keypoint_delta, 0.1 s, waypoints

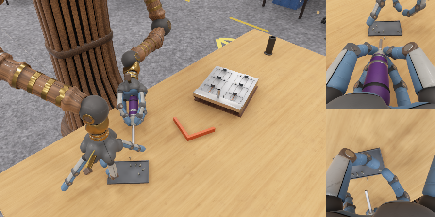R -192 813 573, -1 100 1, -56 -1 83, 13, tips 0 -16 163, 146 0 157, 0 16 163, -144 0 160. L -118 794 790, 7 44 -89, -72 -60 -35, 19, tips 0 20 177, 21 0 177, 0 -19 177, -17 0 177. Base. Camera 1630, 0 68 74, 100 0 0

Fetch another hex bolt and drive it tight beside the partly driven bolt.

R500500500498499503503499495t500500500i500500500m500499500r497500497 L492511497512506504490488493t503483490i467502477m503525483r520499488 B500500499
